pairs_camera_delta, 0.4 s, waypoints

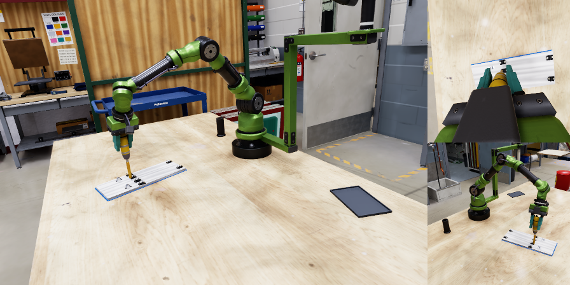R -328 10 1056, -18 77 61, 77 -27 58, 33. Camera 473, -8 -94 -33

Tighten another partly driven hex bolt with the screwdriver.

position x=+0 y=+2 z=+0 rotation rx=+0.1 ry=-0.1 rz=+0.1 grip=-33
